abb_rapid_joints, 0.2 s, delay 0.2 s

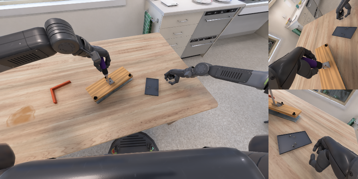R joints 97 66 -119 98 115 -25 -12, 482 -269 35, -13 28 -95, 87 49 2, 2, tips 17 35 106, 18 59 107, 6 43 74, -10 40 66, -22 39 60. L joints 102 50 -89 118 74 -67 33, 473 135 209, 3 11 -99, -80 59 4, 23, tips 14 -27 124, 23 -65 125, 6 -64 125, -10 -43 56, -22 -42 51. Torso joints 241. Base. Head -3 53. Camera 109 -5 555, 53 -4 -85, -6 -100 0
T_ROB_R: MoveAbsJ [96.8,65.9,-119.0,98.0,115.2,-25.4,-12.2], vmax, fine, tool0;
T_ROB_R: g_MoveTo 1.6;
T_ROB_R: Set_thumb [17.5,34.5,106.4];
T_ROB_R: Set_index [18.3,59.0,107.4];
T_ROB_R: Set_middle [6.1,43.3,74.3];
T_ROB_R: Set_ring [-9.6,40.4,66.4];
T_ROB_R: Set_little [-21.6,39.4,59.9];
T_ROB_L: MoveAbsJ [102.4,50.0,-88.9,117.6,73.9,-67.0,33.5], vmax, fine, tool0;
T_ROB_L: g_MoveTo 22.9;
T_ROB_L: Set_thumb [14.5,-26.6,124.1];
T_ROB_L: Set_index [23.1,-64.6,124.9];
T_ROB_L: Set_middle [6.2,-64.4,124.8];
T_ROB_L: Set_ring [-10.3,-42.9,55.8];
T_ROB_L: Set_little [-21.7,-41.9,51.0];
Set_torso [241.0];
Set_base [0.0,0.0,0.0];
Set_head [-3.4,52.8];

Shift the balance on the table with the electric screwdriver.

T_ROB_R: MoveAbsJ [96.9,65.9,-119.0,98.1,115.1,-25.4,-12.2], vmax, fine, tool0;
T_ROB_R: g_MoveTo 1.2;
T_ROB_R: Set_thumb [17.5,34.6,106.4];
T_ROB_R: Set_index [18.1,59.1,107.3];
T_ROB_R: Set_middle [6.1,43.2,74.3];
T_ROB_R: Set_ring [-9.7,40.2,65.7];
T_ROB_R: Set_little [-21.5,39.4,59.5];
T_ROB_L: MoveAbsJ [102.5,49.9,-88.9,117.6,74.1,-67.1,33.5], vmax, fine, tool0;
T_ROB_L: g_MoveTo 7.9;
T_ROB_L: Set_thumb [16.9,-50.5,116.1];
T_ROB_L: Set_index [21.2,-50.5,120.0];
T_ROB_L: Set_middle [6.2,-57.4,122.2];
T_ROB_L: Set_ring [-10.3,-43.0,55.5];
T_ROB_L: Set_little [-21.3,-41.9,51.2];
